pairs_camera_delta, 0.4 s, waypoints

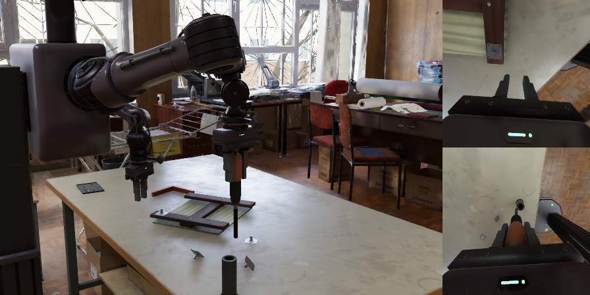R 36 70 1217, 2 98 21, -77 15 -63, 34. L -290 176 1755, 1 98 21, -44 19 -88, 29. Base. Camera 651, 0 -98 -21

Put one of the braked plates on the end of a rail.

R: position x=-12 y=+23 z=-5 rotation rx=-0.6 ry=-4.2 rz=-0.8 grip=-34 | L: position x=+0 y=+0 z=-1 rotation rx=+0.1 ry=+0.0 rz=-0.1 | base forward=+0 left=+0 turn_left=+0.0
